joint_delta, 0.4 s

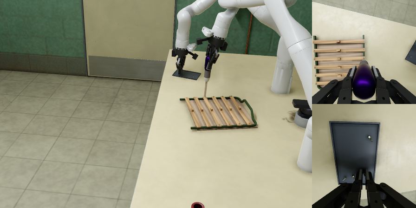R joints -27 55 -29 81 31 52 155, 610 -436 31, 0 0 -100, 23 97 0, 6. L joints 52 44 -5 62 16 70 -74, 465 -143 204, 21 4 -98, 22 -97 1, 36. Camera 543 1535 884, 9 -87 -48, -99 -12 3

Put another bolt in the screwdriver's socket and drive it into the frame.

R500501500500500499500502 L499503499507499494499464
